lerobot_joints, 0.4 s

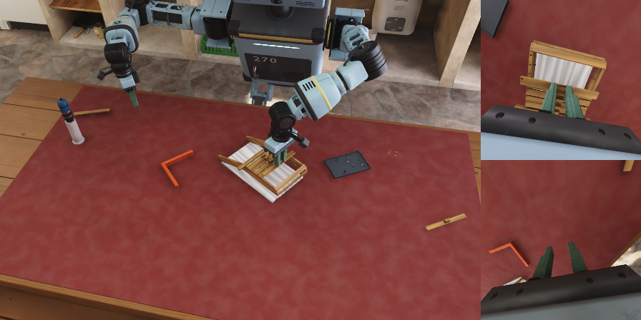R joints 106 99 -74 112 -81 85 -111, 373 -518 157, 7 13 -99, -82 -55 -13, 30. L joints 142 15 -124 89 -66 64 -62, 539 81 119, -2 0 -100, 83 -55 -1, 17. Torso joints 372. Base. Camera 1556 206 1241, -65 -17 -74, -22 98 -3
{"right_j1.pos": 105.6, "right_j2.pos": 98.7, "right_j3.pos": -74.4, "right_j4.pos": 111.5, "right_j5.pos": -81.1, "right_j6.pos": 85.0, "right_j7.pos": -111.1, "right_grip.pos": 27, "left_j1.pos": 141.5, "left_j2.pos": 15.0, "left_j3.pos": -124.5, "left_j4.pos": 88.7, "left_j5.pos": -65.6, "left_j6.pos": 64.1, "left_j7.pos": -62.5, "left_grip.pos": 15, "t1.pos": 372.3, "forward.pos": 0.0, "left.pos": 0.0, "turn_left.pos": 0.0}

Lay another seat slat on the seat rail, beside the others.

{"right_j1.pos": 106.0, "right_j2.pos": 99.5, "right_j3.pos": -77.8, "right_j4.pos": 96.3, "right_j5.pos": -83.4, "right_j6.pos": 86.5, "right_j7.pos": -121.6, "right_grip.pos": 27, "left_j1.pos": 142.0, "left_j2.pos": 14.8, "left_j3.pos": -124.9, "left_j4.pos": 88.8, "left_j5.pos": -65.0, "left_j6.pos": 63.8, "left_j7.pos": -62.6, "left_grip.pos": 9, "t1.pos": 371.3, "forward.pos": 0.0, "left.pos": 0.0, "turn_left.pos": 0.0}
